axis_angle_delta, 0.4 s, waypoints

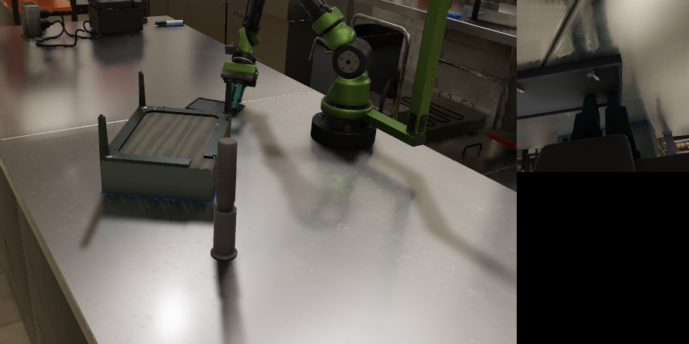R 181 -280 21, 49 42 -76, -66 75 0, 11. Camera 977 1098 604, -49 -75 -44, -85 52 5

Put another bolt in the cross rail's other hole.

position: 0.0 -0.1 -0.1; rotation: -0.84 0.48 -0.26 0.1; gripper: 0.0
